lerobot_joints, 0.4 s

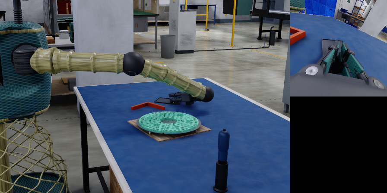R joints 93 30 48 49 9 -99 58, 862 -218 32, -46 85 -26, 88 48 0, 10. Torso joints 511. Base. Camera -30 -2162 646, 33 90 -27, 94 -35 0
{"j1.pos": 92.9, "j2.pos": 29.9, "j3.pos": 48.0, "j4.pos": 48.9, "j5.pos": 8.8, "j6.pos": -98.8, "j7.pos": 58.3, "grip.pos": 9, "t1.pos": 510.9, "forward.pos": 0.0, "left.pos": 0.0, "turn_left.pos": 0.0}

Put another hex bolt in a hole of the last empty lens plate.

{"j1.pos": 93.1, "j2.pos": 30.2, "j3.pos": 47.9, "j4.pos": 49.3, "j5.pos": 9.0, "j6.pos": -98.3, "j7.pos": 58.5, "grip.pos": 4, "t1.pos": 510.8, "forward.pos": 0.0, "left.pos": 0.1, "turn_left.pos": 0.0}
